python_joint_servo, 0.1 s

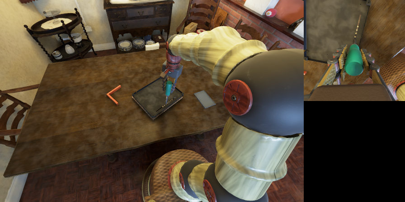R joints 4 -8 25 100 0 62 44, 498 -34 967, 1 -1 -100, -74 -67 0, 34. Torso joints 46. Base. Camera 46 175 1527, 56 -13 -82, -22 -97 0
arm.servo_j([0.072, -0.139, 0.442, 1.748, -0.004, 1.073, 0.769])
arm.gripper.move(0.034)
torso.move(0.046)
base.move(0.000, 0.000, 0.000)

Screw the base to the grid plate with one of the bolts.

arm.servo_j([0.072, -0.139, 0.442, 1.749, -0.004, 1.072, 0.769])
arm.gripper.move(0.000)
